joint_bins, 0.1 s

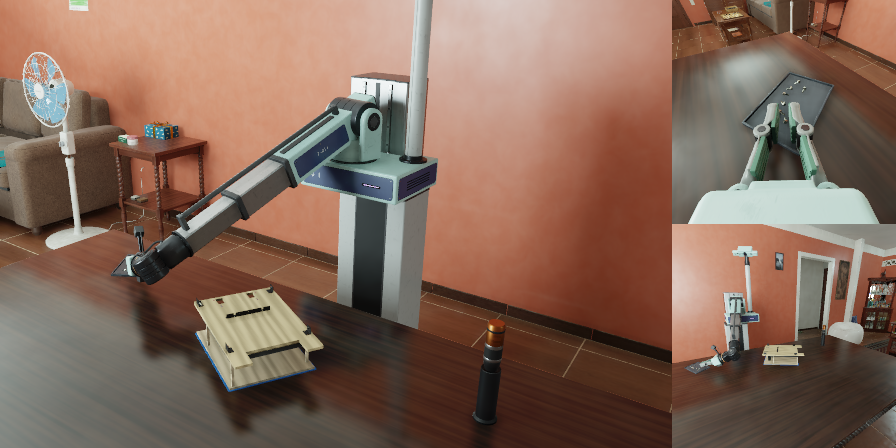R joints 13 66 158 159 -68 -94 -63, 646 -359 39, -42 -85 -31, -90 45 0, 12. Torso joints 690. Base. Camera 1731 1055 792, -78 -52 -35, -56 83 3

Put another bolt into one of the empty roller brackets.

128 127 128 128 128 128 128 32 128 128 128 128
